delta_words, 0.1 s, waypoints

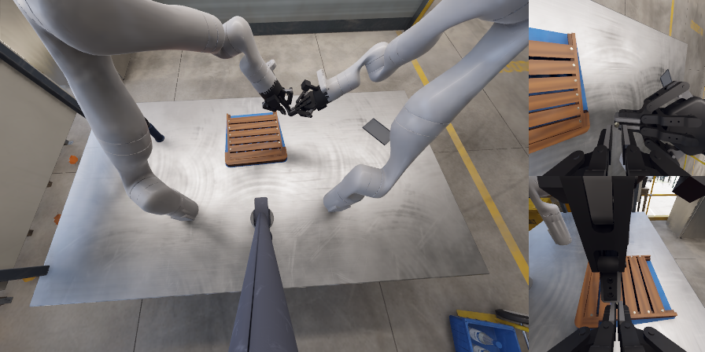R 122 582 514, -77 64 -4, -5 0 100, 2. L 81 558 505, 53 85 3, 84 -53 6, 12. Camera 800, 0 93 36, 100 0 0

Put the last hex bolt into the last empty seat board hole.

R away 1 tipaway 0 close 1 L right 2 down 4 away 3 tipaway 0
